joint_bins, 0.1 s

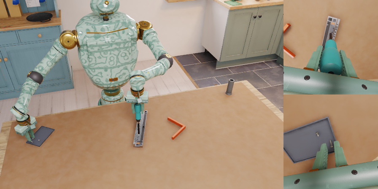R joints 18 50 -3 76 85 -110 -23, 412 -543 44, 0 1 -100, 76 -64 0, 16. L joints 81 13 -70 72 113 -124 78, 553 67 217, 1 0 -100, -34 -94 0, 37. Torso joints 343. Base. Camera 1577 -175 1108, -78 20 -60, 26 97 -1

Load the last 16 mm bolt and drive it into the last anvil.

128 128 128 128 128 128 128 38 128 127 128 127 128 128 128 63 128 128 128 128
